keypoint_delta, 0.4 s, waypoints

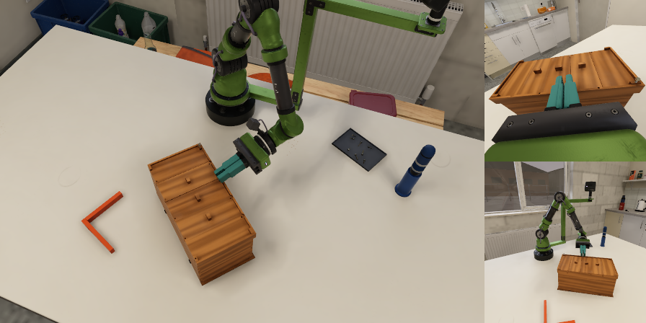R -46 843 555, -81 26 -53, -55 0 84, 6. Camera 1014, 1 82 58, 100 -1 0

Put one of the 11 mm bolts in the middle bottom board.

R500501501497500505503500495
